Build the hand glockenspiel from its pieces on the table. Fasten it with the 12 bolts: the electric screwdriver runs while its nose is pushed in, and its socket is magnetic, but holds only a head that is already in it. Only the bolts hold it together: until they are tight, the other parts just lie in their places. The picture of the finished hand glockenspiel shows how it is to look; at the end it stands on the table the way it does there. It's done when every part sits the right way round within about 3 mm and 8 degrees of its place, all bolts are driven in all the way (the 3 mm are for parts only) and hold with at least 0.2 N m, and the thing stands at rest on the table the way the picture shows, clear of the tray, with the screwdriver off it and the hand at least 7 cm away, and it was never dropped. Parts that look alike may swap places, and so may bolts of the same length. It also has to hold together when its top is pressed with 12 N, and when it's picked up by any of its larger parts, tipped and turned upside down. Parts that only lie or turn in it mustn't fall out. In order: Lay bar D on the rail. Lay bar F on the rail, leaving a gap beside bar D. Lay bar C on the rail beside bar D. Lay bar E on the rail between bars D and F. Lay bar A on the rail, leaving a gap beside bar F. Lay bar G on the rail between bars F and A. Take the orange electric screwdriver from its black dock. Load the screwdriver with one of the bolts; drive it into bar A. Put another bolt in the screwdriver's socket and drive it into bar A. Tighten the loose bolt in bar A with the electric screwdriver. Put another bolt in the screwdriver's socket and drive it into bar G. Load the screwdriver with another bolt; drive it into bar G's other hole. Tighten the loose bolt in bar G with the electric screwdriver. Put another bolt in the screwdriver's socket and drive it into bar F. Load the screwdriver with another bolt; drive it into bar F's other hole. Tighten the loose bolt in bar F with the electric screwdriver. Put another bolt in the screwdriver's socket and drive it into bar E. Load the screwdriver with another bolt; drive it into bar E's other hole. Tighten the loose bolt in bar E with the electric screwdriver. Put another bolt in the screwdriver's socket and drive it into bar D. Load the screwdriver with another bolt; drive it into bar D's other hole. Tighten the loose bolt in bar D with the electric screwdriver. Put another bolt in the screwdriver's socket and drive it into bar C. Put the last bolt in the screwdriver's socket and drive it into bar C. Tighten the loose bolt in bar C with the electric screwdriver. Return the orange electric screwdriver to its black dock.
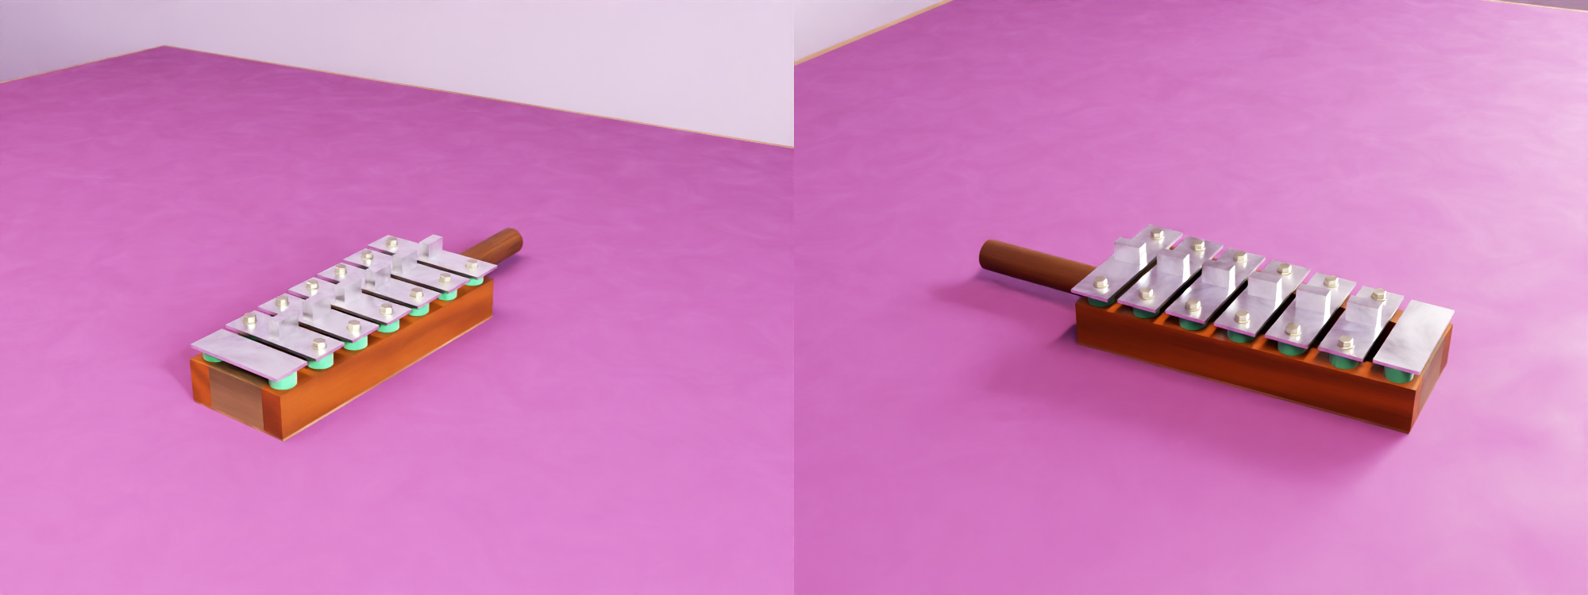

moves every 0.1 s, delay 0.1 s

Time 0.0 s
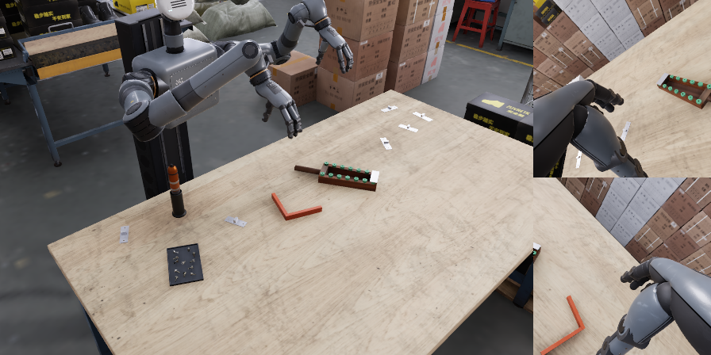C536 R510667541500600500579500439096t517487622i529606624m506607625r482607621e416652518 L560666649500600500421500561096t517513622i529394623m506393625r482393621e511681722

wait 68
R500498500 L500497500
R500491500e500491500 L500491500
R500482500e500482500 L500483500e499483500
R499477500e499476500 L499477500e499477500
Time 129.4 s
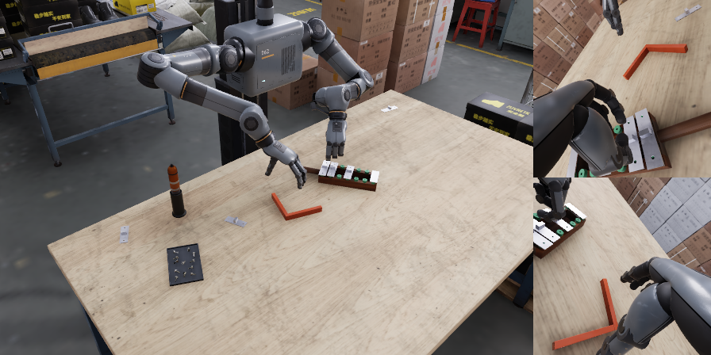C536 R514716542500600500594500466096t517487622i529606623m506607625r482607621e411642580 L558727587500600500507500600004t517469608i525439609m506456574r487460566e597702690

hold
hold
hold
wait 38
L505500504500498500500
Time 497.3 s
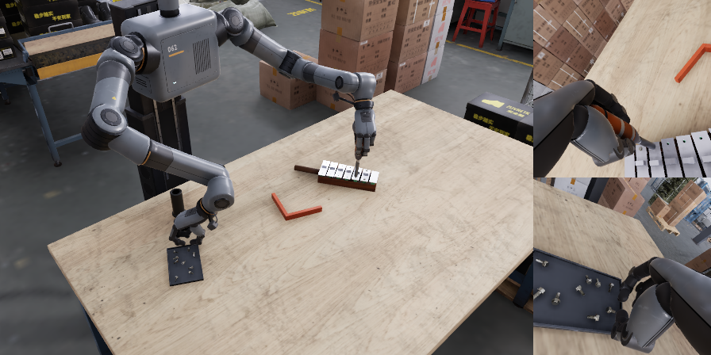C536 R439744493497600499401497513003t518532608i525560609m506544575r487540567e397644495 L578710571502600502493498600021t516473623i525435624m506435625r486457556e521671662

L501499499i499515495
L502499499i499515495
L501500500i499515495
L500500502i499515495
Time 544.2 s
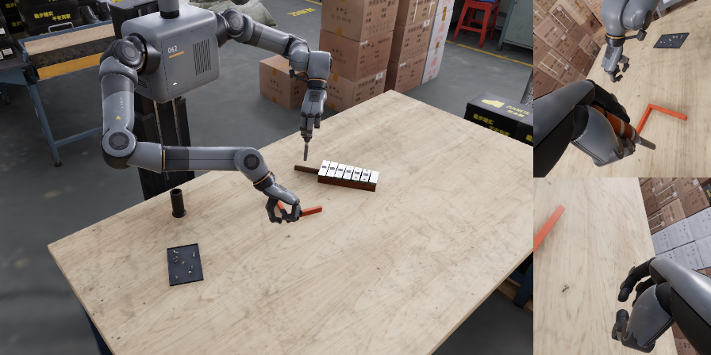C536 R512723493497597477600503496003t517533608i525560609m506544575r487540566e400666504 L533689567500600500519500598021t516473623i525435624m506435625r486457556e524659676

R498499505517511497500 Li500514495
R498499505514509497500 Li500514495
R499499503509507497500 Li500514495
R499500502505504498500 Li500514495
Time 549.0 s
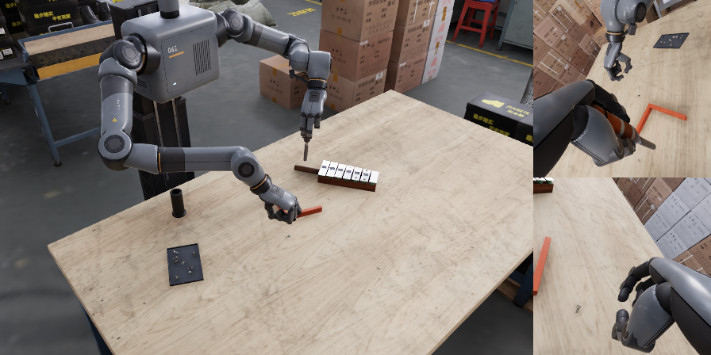C536 R511722496500600500598500479003t517533608i525560609m506544575r487540566e398668505 L532689567500600500519500598021t516473623i525435624m506435625r486457556e524659676

R500489503500514500500 Li500514495
R500485504500520500500 Li500514495
R500484505500524500500 Li500514495
R501485507500528499500 Li500514496
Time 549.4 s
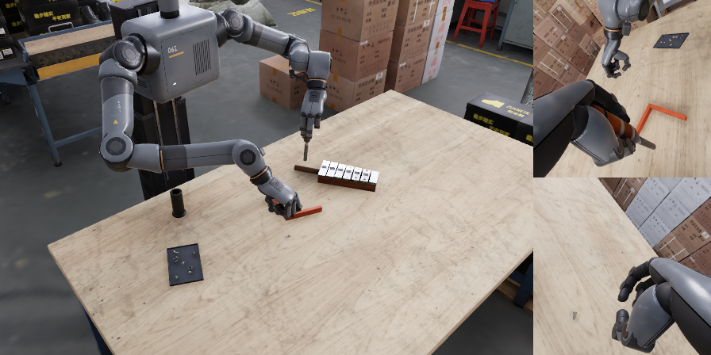C536 R511717498500600500588500453003t517533608i525560609m506544575r487540566e399672508 L532689567500600500519500598021t516473623i525435624m506435625r486457556e525659676

R501488507499531499500e516511511 Li500514496
R501493507499532500500 Li500514496
R501497507499532500500 Li500514495
R502500507499532500500 Li500514495
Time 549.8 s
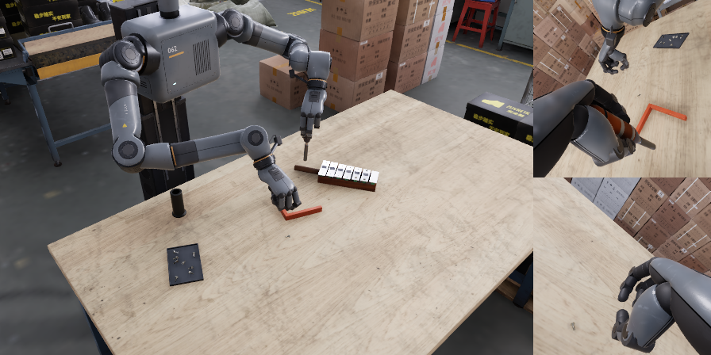C536 R512713501502600499557498418003t517533608i525560609m506544575r487540566e407677514 L532689567500600500519500598021t516473623i525435624m506435625r486457556e525659676

R501506507499532500500 Li500514495
R501512508499532500500e528507520 Li500514495
R501524508499530500500 Li500514495
R501537507499529501500 Li500514496
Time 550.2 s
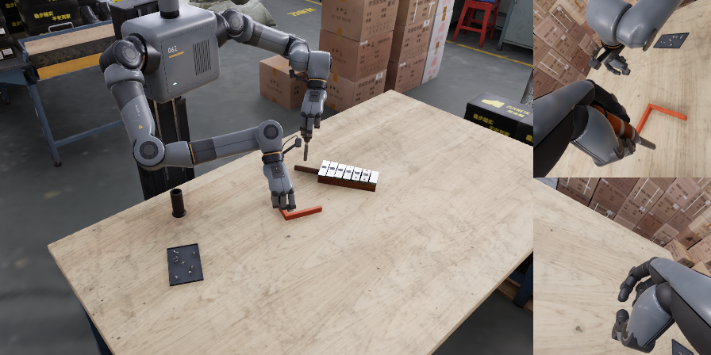C536 R512719504502600498512497401003t517533608i525560609m506544575r487540566e418681523 L532689567500600500519500598021t516473623i525435624m506435625r486457556e525659676

R501543506500525501500 Li500514496
R501542505499520500500 Li500514496
R500537503499515500500 Li500514495
R499529502500509500500 Li500514495
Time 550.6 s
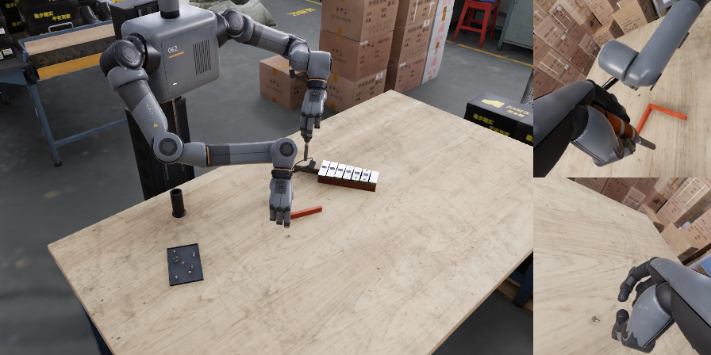C536 R513737506500600497480497402003t517533608i525560609m506544575r487540566e427683534 L533689567500600500519500598021t516473623i525435624m506435625r486457556e525659676

R499523501500504499500 Li500514495
R499518501 Li500514495
R499511500500500500500 Li500514495
Li500514496
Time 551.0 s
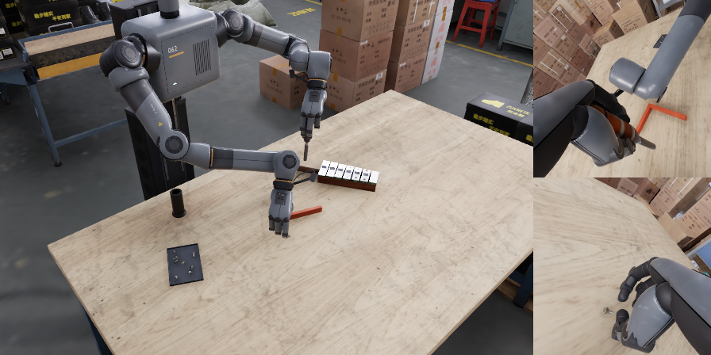C536 R513745506500600497477497403003t517533608i525560609m506544575r487540566e429684537 L532689567500600500519500598021t516473623i525435624m506435625r486457556e525659676

Li500514496
Li500514496
Li500514495
Li500514495
Li500514495
Li500514495
Li500514495
Li500514496
Li500514496
Li500514496
Li500514495
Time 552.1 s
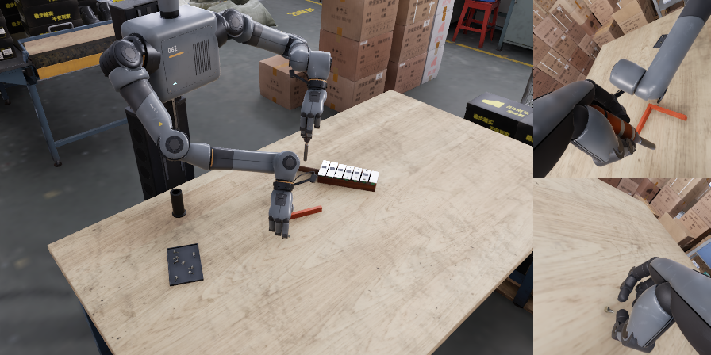C536 R513745506500600497477497403003t517533608i525560609m506544575r487540566e429684537 L532689567500600500519500598021t516473623i525435624m506435625r486457556e525659676

Li500514495
Li500514495
Li500514495
Li500514496
Li500514496
Li500514496
Li500514495
Li500514495
Li500514495
Li500514495
Li500514495
Li500514496
Li500514496
Li500514496
R500501500500500498500 Li500514495
R502504500501500493500 Li500514495
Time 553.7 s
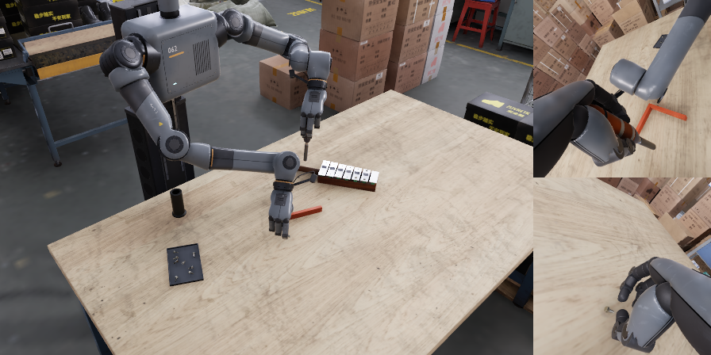C536 R513745506501600497477497403003t517533608i525560609m506544575r487540566e428684537 L532689567500600500519500598021t516473623i525435624m506435625r486457556e524659676

R503505500501500490500 Li500514495
R503504500501500489500 Li500514495
R501505500501500490500 Li500514496
R499507500501500490500 Li500514496
